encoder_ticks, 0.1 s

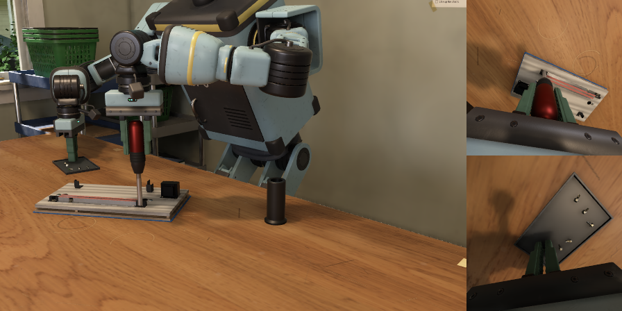R joints 73 56 -57 121 -115 96 -75, 417 -273 19, 0 0 -100, 75 66 0, 6. L joints 110 42 -76 100 -95 98 -78, 524 213 150, 0 0 -100, 70 -71 0, 33. Torso joints 380. Base. Camera 1118 1070 409, -69 -67 -26, -69 72 0
2874,2683,1396,3422,741,3135,1194,6,3299,2526,1178,3190,964,3167,1158,33,380,0,0,2048

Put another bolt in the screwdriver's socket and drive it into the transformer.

2869,2681,1392,3427,736,3134,1200,3,3296,2525,1177,3186,963,3163,1155,23,379,0,0,2048
